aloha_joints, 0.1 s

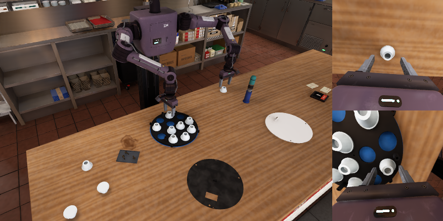R joints 93 29 -119 94 -61 1 55, 470 -132 51, -1 1 -100, -99 -17 1, 63. L joints 76 75 -96 99 -71 -7 -69, 415 403 63, 0 0 -100, -5 -100 0, 75. Torso joints 728. Base. Camera 1357 -681 928, -66 39 -64, 51 86 0
[1.323, 1.310, -1.676, 1.735, -1.239, -0.116, -1.211, 0.68, 1.617, 0.500, -2.084, 1.642, -1.073, 0.019, 0.962, 0.57, 0.728, 0.000, 0.000, 0.000]

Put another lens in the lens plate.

[1.318, 1.307, -1.677, 1.734, -1.232, -0.119, -1.211, 0.67, 1.656, 0.520, -2.060, 1.679, -1.115, 0.041, 0.976, 0.58, 0.728, 0.000, 0.000, 0.000]
